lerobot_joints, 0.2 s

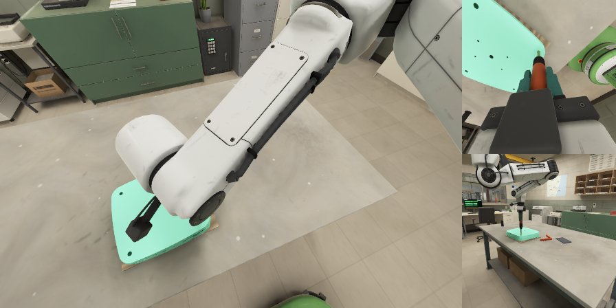R joints 21 105 -110 137 86 -65 155, 645 221 980, -1 1 -100, -65 -76 0, 30. Torso joints 460. Base. Head -20 56. Camera 509 171 1369, 52 -19 -83, -34 -94 0
{"j1.pos": 20.7, "j2.pos": 104.7, "j3.pos": -110.0, "j4.pos": 137.3, "j5.pos": 85.8, "j6.pos": -65.2, "j7.pos": 155.1, "grip.pos": 32, "t1.pos": 459.8, "forward.pos": 0.0, "left.pos": 0.0, "turn_left.pos": 0.0, "pan.pos": -19.9, "tilt.pos": 56.1}

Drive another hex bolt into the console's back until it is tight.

{"j1.pos": 20.5, "j2.pos": 104.9, "j3.pos": -109.9, "j4.pos": 137.3, "j5.pos": 85.9, "j6.pos": -65.4, "j7.pos": 155.2, "grip.pos": 1, "t1.pos": 459.9, "forward.pos": 0.0, "left.pos": 0.0, "turn_left.pos": 0.0, "pan.pos": -19.8, "tilt.pos": 56.1}
